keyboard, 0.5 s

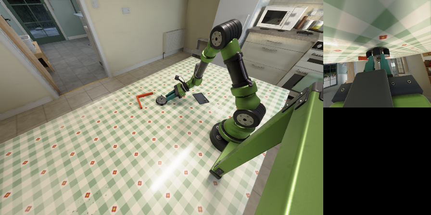R 44 504 575, -79 61 -4, 6 0 -100, 20. Camera 547, 0 73 69, 100 0 0

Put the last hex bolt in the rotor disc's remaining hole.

> d2 r19
